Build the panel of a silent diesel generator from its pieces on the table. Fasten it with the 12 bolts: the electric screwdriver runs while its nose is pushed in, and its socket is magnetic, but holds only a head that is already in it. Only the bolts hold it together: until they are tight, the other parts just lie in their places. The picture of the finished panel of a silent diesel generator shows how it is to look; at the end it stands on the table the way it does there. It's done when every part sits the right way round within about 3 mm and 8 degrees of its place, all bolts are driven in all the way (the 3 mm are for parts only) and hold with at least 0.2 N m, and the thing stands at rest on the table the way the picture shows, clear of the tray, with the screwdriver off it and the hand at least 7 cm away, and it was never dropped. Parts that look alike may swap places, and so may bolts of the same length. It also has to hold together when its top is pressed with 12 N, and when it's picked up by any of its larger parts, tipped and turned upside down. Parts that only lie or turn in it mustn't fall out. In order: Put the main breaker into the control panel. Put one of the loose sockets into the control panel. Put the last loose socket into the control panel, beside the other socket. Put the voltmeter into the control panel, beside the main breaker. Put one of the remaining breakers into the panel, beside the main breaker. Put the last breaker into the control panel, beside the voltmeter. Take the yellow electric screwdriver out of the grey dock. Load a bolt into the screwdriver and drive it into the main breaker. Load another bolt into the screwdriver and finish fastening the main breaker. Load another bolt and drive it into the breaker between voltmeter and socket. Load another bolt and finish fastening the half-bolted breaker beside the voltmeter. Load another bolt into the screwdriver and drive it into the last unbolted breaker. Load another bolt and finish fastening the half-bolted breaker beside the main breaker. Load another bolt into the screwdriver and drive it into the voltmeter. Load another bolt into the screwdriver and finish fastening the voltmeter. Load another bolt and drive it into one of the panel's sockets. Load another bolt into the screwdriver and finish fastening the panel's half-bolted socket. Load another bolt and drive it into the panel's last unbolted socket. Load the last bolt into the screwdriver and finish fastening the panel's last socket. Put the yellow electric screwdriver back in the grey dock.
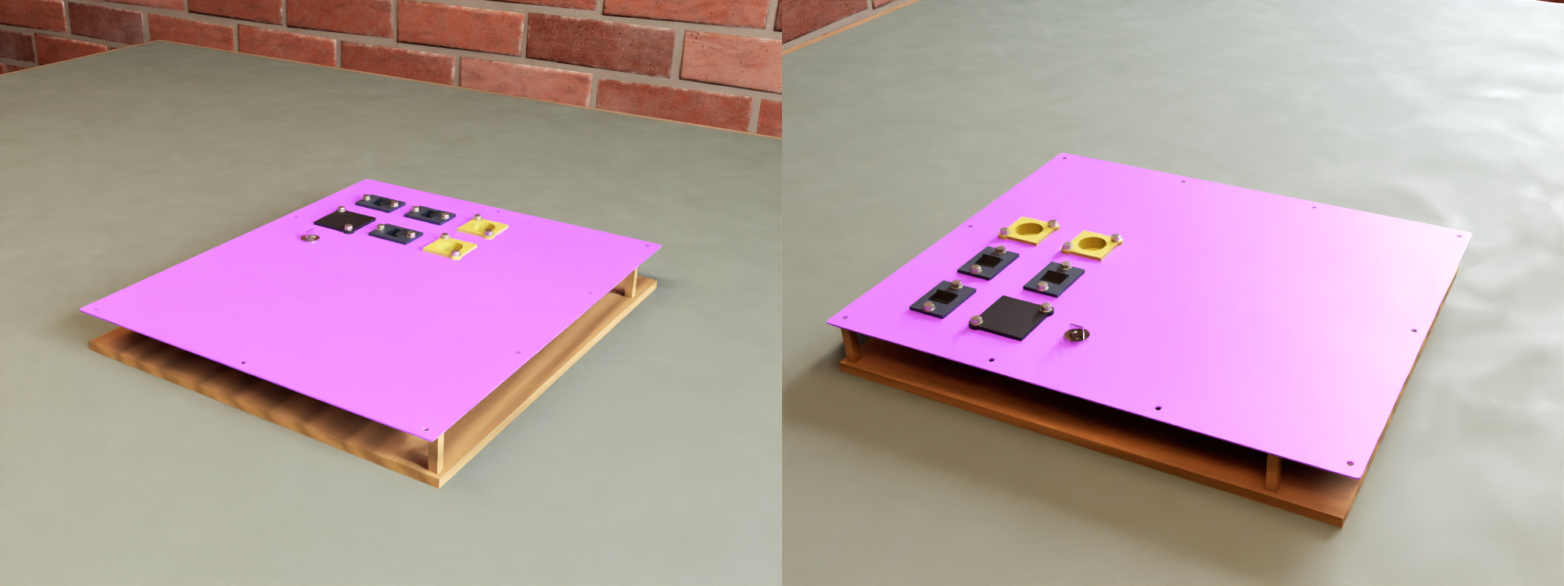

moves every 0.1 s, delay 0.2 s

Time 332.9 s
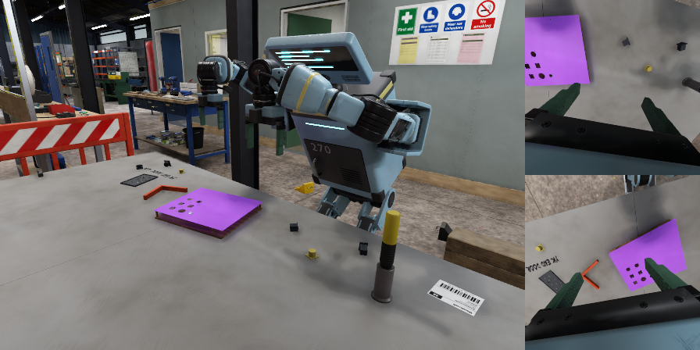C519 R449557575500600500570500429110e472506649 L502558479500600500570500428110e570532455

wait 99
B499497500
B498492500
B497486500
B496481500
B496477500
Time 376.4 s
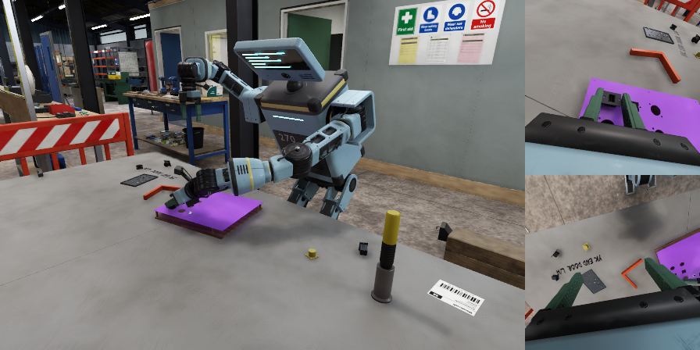C519 R419557623500600500570500429110e442506696 L417617520428554544552498586033e530576514

hold
L500501500
L500501500
L500502500
L500502500
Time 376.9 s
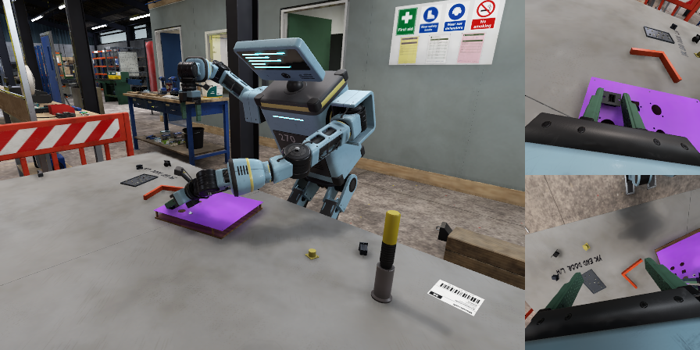C519 R419557623500600500570500429110e442506696 L417618520429554544552498586033e530576515

hold
L500501500
L500502500
L500502500
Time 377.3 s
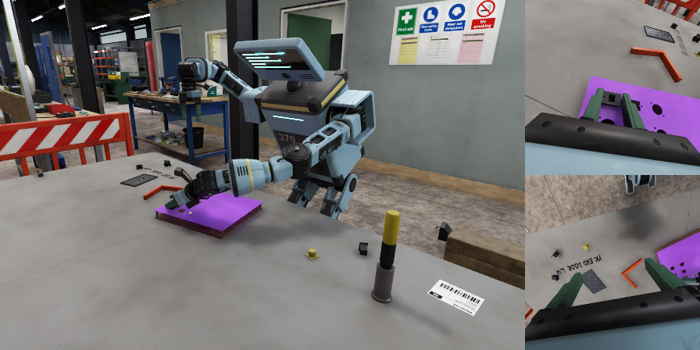C519 R418557623500600500570500429110e442506696 L417619520429554544552498586033e530576515

hold
L500501500
L500502500
L500502500
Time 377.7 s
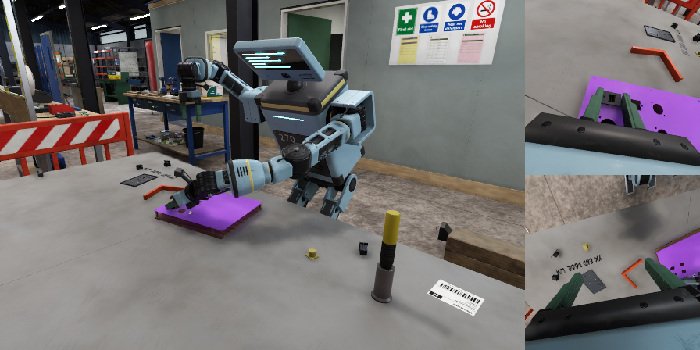C519 R418557623500600500570500429110e442506696 L417619520429554544552498586033e530576515

hold
L500501500
L500502500
hold
L500503500
hold
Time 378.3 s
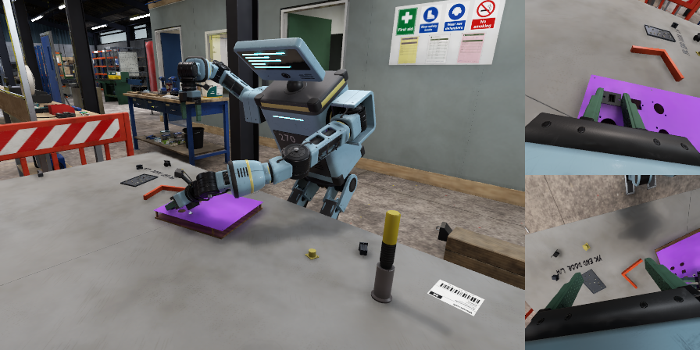C519 R419557623500600500570500429110e442506696 L417620520428554544552499586033e530577516

L500502500
L500502500500500500500
hold
L500501500
L500500500
hold
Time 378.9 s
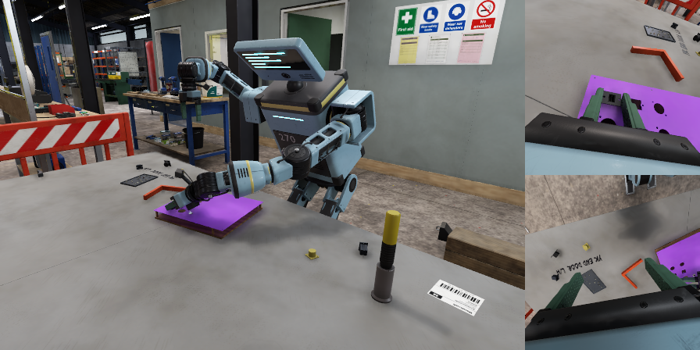C519 R419557623500600500570500429110e442506696 L417620520428554544552499586033e530577515

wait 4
L500500500500500500514
L500500500500500500504
hold
hold
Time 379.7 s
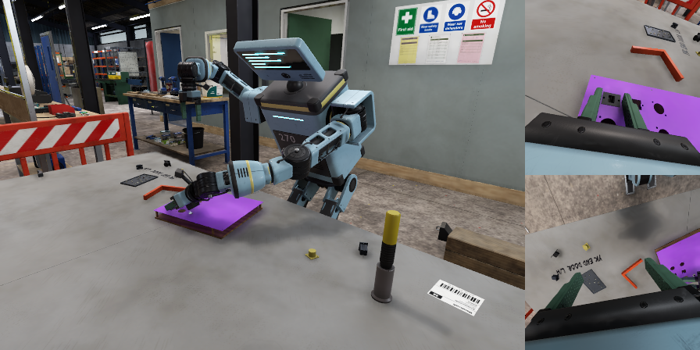C519 R419557623500600500570500429110e442506696 L417620520428554544552499586044e530577515

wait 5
L500499499
L501496499
L502492498
L502488498500500500506
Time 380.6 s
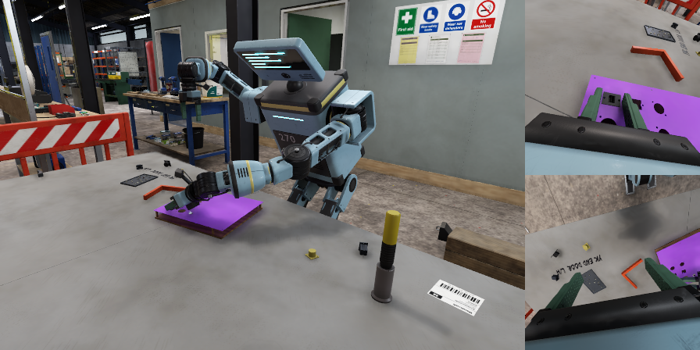C519 R419557623500600500570500429110e442506696 L417620520428554544552499586037e530577515

L502482500
L503478499500500500512
L502477499
L502480499
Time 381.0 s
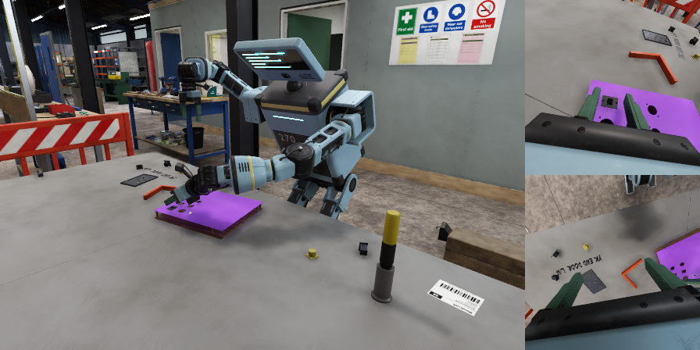C519 R418557623500600500570500429110e442506696 L418613519428554544551499586049e532575512

L501486499
L500492499
L500496500
hold
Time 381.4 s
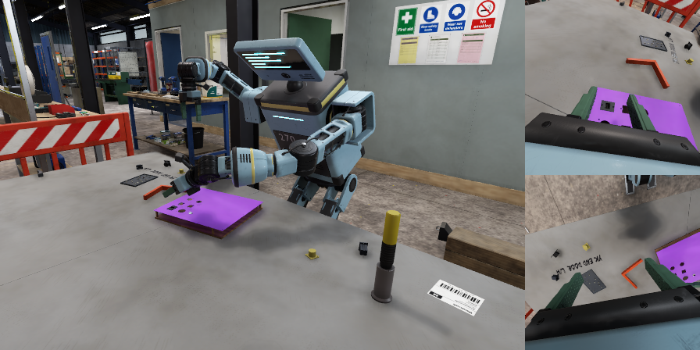C519 R419557623500600500570500429110e442506696 L419606519428554544551499586055e534571508

hold
hold
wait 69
L501500499499501500500
L505501498496503500500
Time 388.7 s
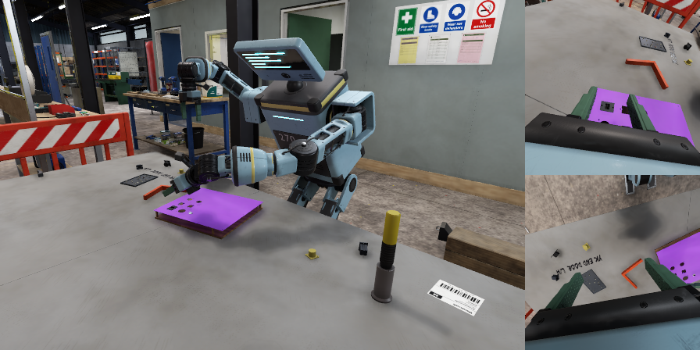C519 R418557623500600500570500429110e442506696 L419605519428554544552499586055e534571508

L510501496491507501500
L516502493486512501500
L521503490481515501500
L526504487477519501500e512486485
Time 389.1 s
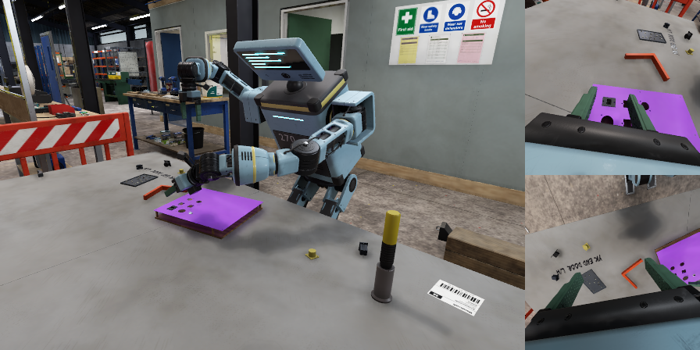C519 R418557623500600500570500429110e442506696 L422606518431557544558507581055e536570507

L529504486474521500500
L529504484474522499500
L529505484475524499500
L530505483476525498500
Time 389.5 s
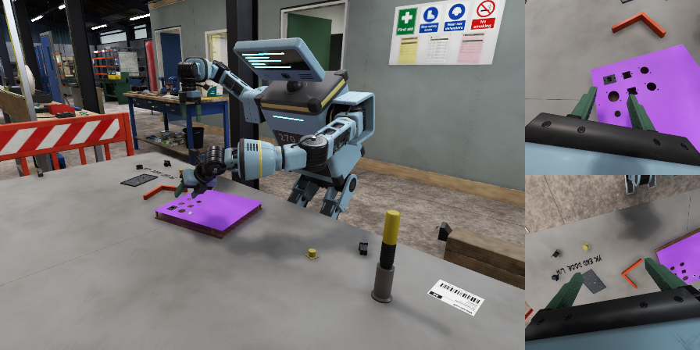C519 R419557623500600500570500429110e442506696 L434607512443572539578533553055e541565501

L531505482477524497503
L531505483478524496500
L531504483478525495491
L531504482478526494500e510485493
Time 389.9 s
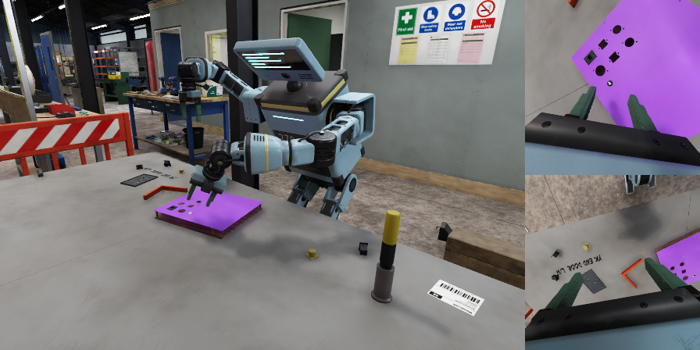C519 R418557623500600500570500429110e442506696 L447610504458586528590542507058e546560496

L531504482480527493489
L531503482481527492500
L532504482481527491500
L533502482482527489500e510486494
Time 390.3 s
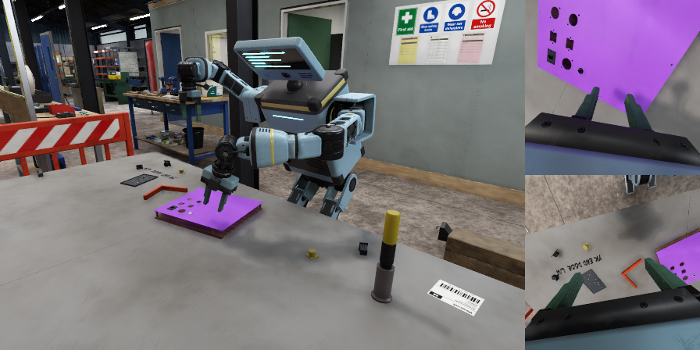C519 R419557623500600500570500429110e442506696 L459611497472595514588531464047e551555492

L534502482484527488500
L535502481485527487500
L535501480485527486500
L535502479486527484500e509487497
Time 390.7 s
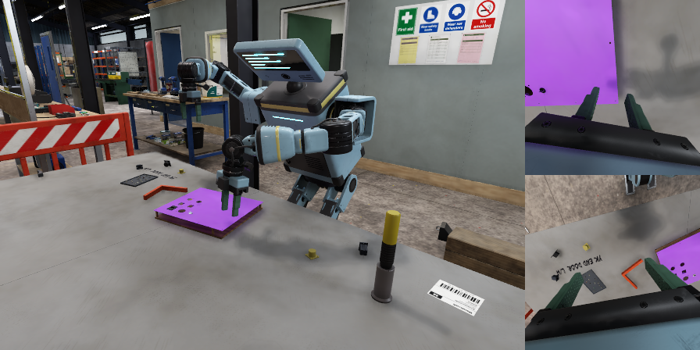C519 R418557623500600500570500429110e442506696 L476612488491599493563500422047e557550490

L533501479487526483500
L534501480488526482500
L535503481490526480500
L534501481491525479500
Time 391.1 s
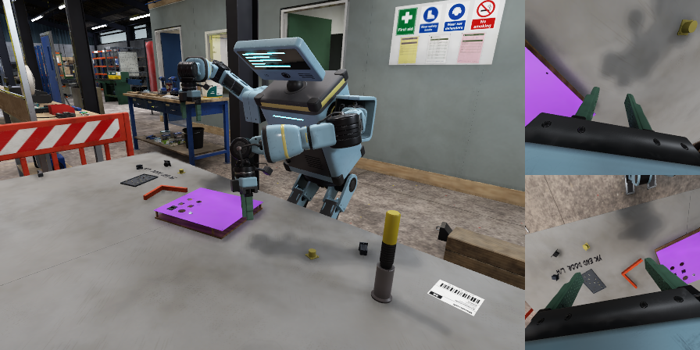C519 R418557623500600500570500429110e442506696 L491613478508596472523471407047e561545488

L534500480492524478500e508490498
L534500481493524477500
L535500480493523476500
L535499480495522475500
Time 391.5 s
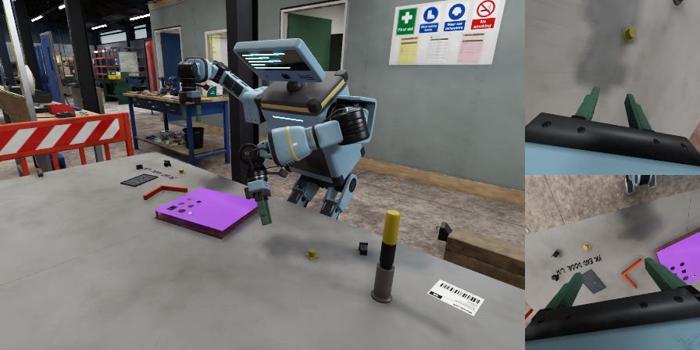C519 R419558623500600500570500429110e442506696 L507614470523586454475459412047e566542487

L537500480496521473500e508492499
L536500480497520473500
L534499480497519473500
L530500482498516476500
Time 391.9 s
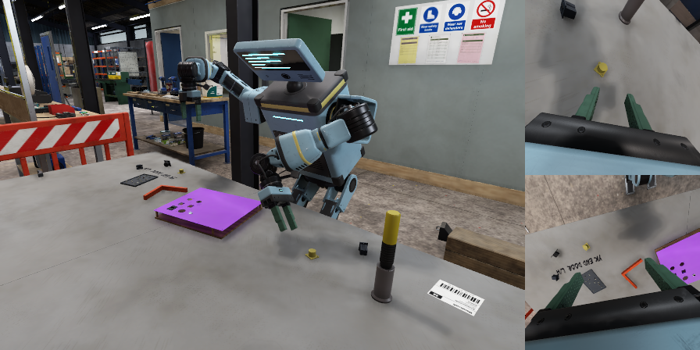C519 R419557623500600500570500429110e442506696 L520613462534572440438469428047e570539486

L524499485499512480500e509502498
L517500490499508486500
L510500494499505492500e506504498
L505499498
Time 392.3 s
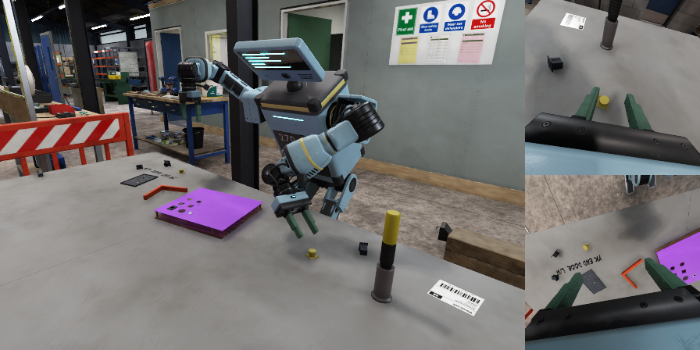C519 R419557623500600500570500429110e442506696 L534613454541556428415495447047e574538485

L501500500
L499499500500500500500
hold
hold
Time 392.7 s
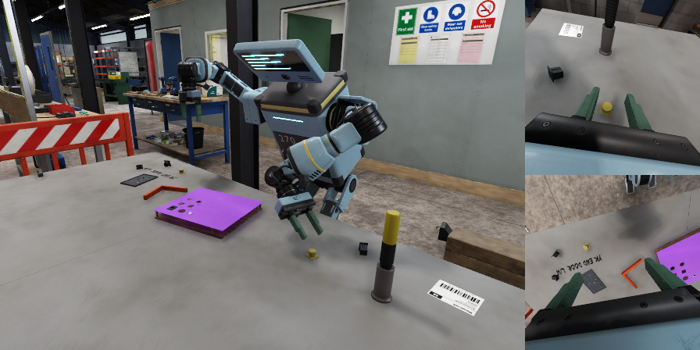C519 R419557623500600500570500429110e442507696 L536613452542553426413500451047e576539484

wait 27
L500501500
L501504500
L501508500500500501490
L501514500
L501519500501501501500e502516498
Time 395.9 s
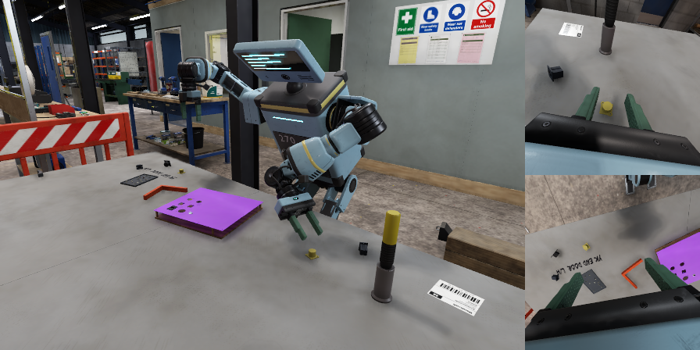C519 R419557623500600500570500429110e442507696 L536613453542553426413501451047e575539484

L500520500
L500519500500500501494e500516499
L499515500
L500512500
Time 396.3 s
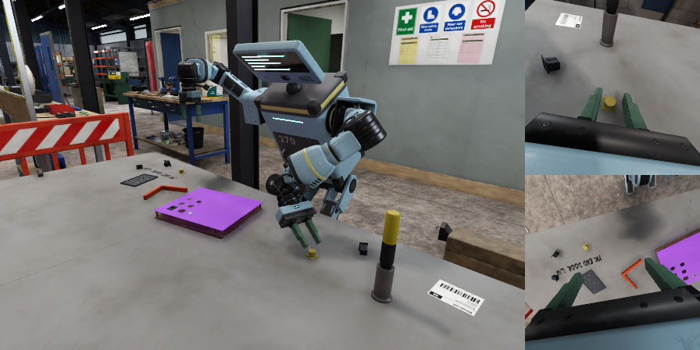C519 R419558623500600500570500429110e442508696 L537621453540554426412500452037e576545484

L500507500
hold
L500501500
L500500500500500500470
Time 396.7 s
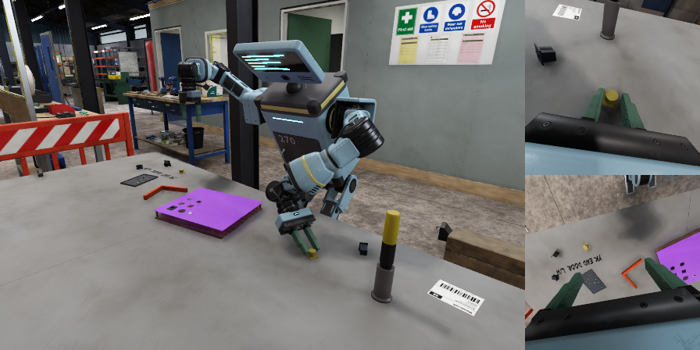C519 R418557623500600500570500429110e442507696 L537626452540554426412499452031e575549484

hold
hold
hold
hold
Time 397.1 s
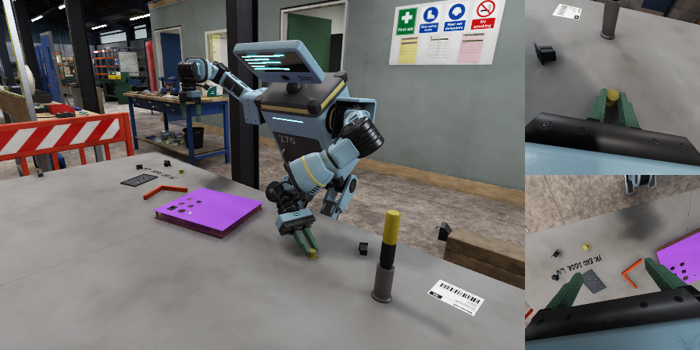C519 R419557623500600500570500429110e442507696 L537627453540554426412499452021e575549484

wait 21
L500499500
L500496500
L500491500500500501500
L501487500500498502500
L501484500499496505500
L501482500497492511500
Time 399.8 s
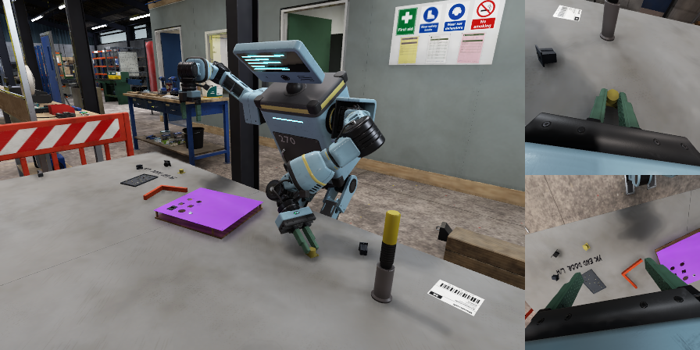C519 R418557623500600500570500429110e442507696 L537625453540554426412499452020e576548484

L501484500496487516500
L500488501496484520500
L501491501495482523500
L501493502495481525500e516499499
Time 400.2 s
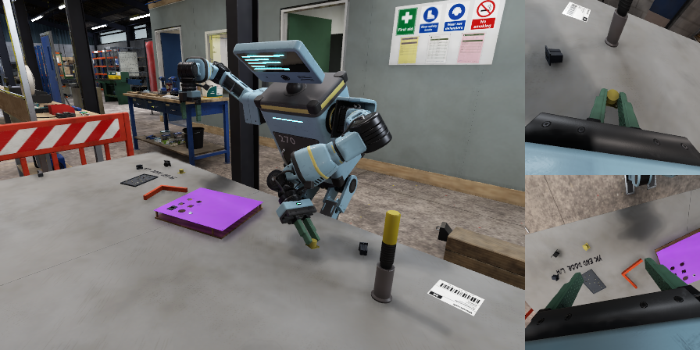C519 R419557623500600500570500429110e442507696 L537618453540558429420483442020e580545483

L500494502495481525500
L500495501495481525500
L501497501495481525500
L500498501494481525500
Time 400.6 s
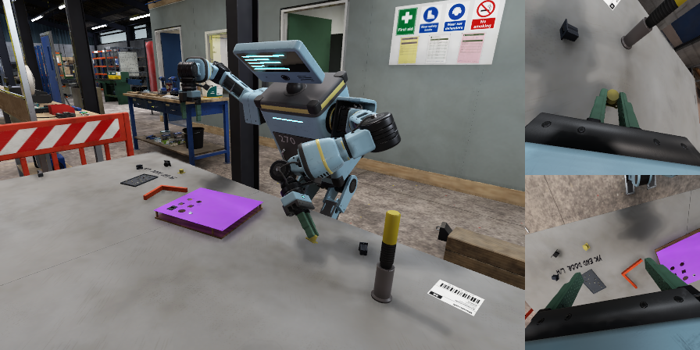C519 R419557623500600500570500429110e442507696 L537614453536567435451454426020e587545483

L500499501494481525500
L500500501495481525500e516503501
L499500501495481525500
L499501500495481525500
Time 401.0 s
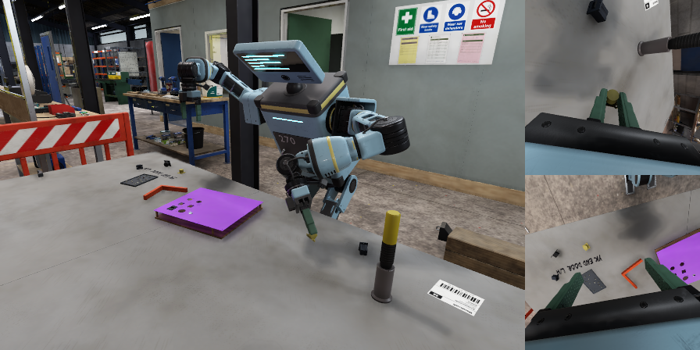C519 R419557623500600500570500429110e442507696 L537613454527574438496437423020e595548483

L499502500495481525500
L499503500495480525500
L499504500495481525500
L499505500494481525500e513505503
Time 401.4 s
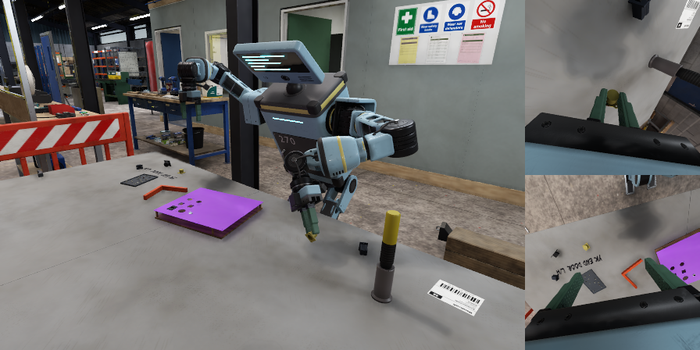C519 R419557623500600500570500429110e442507696 L537613454516577439542439433020e602550483

L499506500494481525500
L499507500495481525500
L500508500495481525500
L500508499495481525500
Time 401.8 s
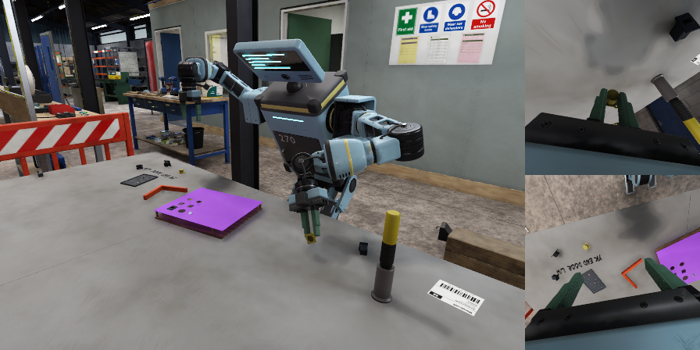C519 R418557623500600500570500429110e442506696 L537615454505576435579458456020e608553485

L500511499495482524500
L499513500495485520500
L500514500497488515500
L500514500498492510500e498505500
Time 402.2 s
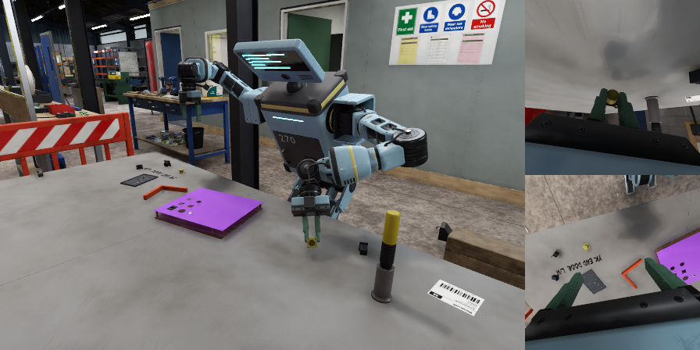C519 R419557623500600500570500429110e442507696 L537620454497571430598489485020e612558486

L500512500499496506500
L500508500
L500505500
L500502500
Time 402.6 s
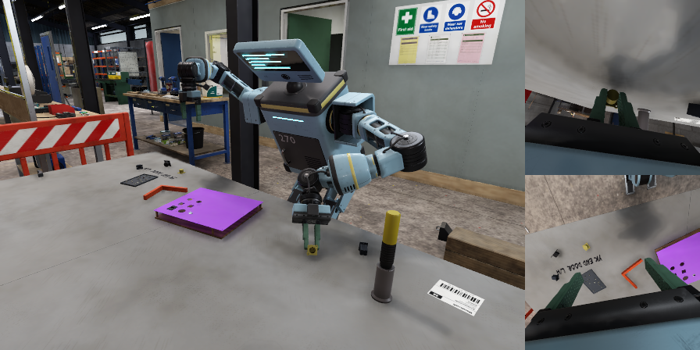C519 R418557623500600500570500429110e442507696 L536625454494568427600506498020e611561486

hold
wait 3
L500501500
L500503500
L500505500
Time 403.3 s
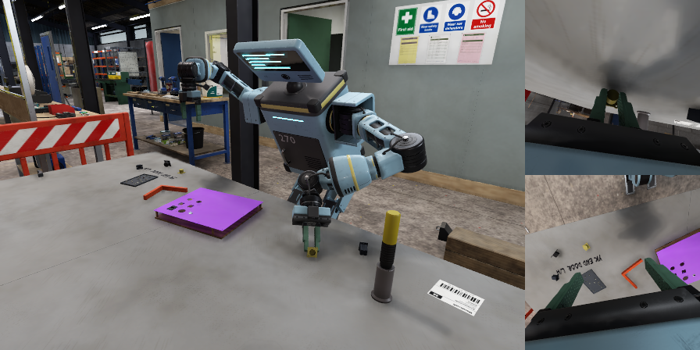C519 R419557623500600500570500429110e442507696 L536627454494568427600506498020e611561486

L501505500
L500500500
hold
hold
